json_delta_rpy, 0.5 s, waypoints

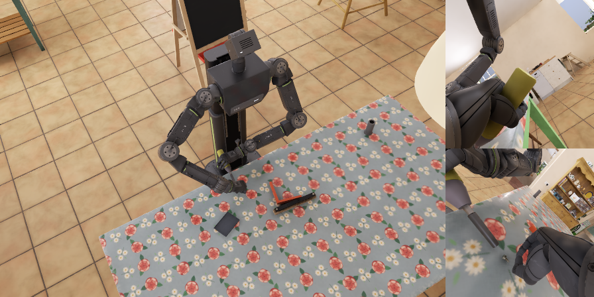R 391 -207 783, 1 10 -99, 9 99 10, 0, tips 14 34 90, 16 42 91, 5 38 53, -9 36 47, -19 35 43. L 194 -229 799, -9 -66 -74, -5 75 -66, 0, tips 14 -39 99, 18 -43 105, 5 -35 101, -10 -38 103, -23 -44 91. Base. Camera 1294 -691 2513, -55 25 -80, 49 87 -6

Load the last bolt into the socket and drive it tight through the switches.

{"right": {"position": {"x": -1.0, "y": -0.1, "z": -7.8}, "rotation": {"roll": 0.1, "pitch": 0.1, "yaw": -1.5}, "thumb": {"thumb_x": 1.4, "thumb_y": 4.6, "thumb_z": -2.4}, "index": {"index_x": 1.1, "index_y": -4.4, "index_z": -2.4}, "ring": {"ring_x": -0.1, "ring_y": 0.1, "ring_z": -0.3}, "little": {"little_x": 0.3, "little_y": 0.0, "little_z": 0.0}}, "left": {"position": {"x": 3.4, "y": 5.0, "z": -8.9}, "rotation": {"roll": 0.6, "pitch": -1.2, "yaw": -1.4}, "thumb": {"thumb_x": 4.8, "thumb_y": -23.9, "thumb_z": -15.9}, "index": {"index_x": -2.0, "index_y": 24.9, "index_z": -14.0}, "middle": {"middle_x": -0.6, "middle_y": 2.4, "middle_z": -1.4}, "ring": {"ring_x": 0.0, "ring_y": 0.1, "ring_z": 0.0}, "little": {"little_x": 0.9, "little_y": 0.0, "little_z": 0.0}}}
